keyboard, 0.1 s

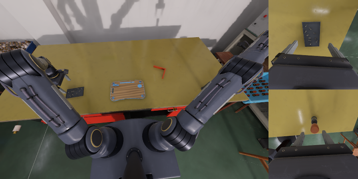R 642 469 424, 0 100 0, 100 0 9, 63. L -531 588 385, 0 100 0, 9 0 -100, 110. Base. Camera 718, 0 86 51, 100 0 0

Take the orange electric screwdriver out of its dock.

R> d2 f20 w2 x7
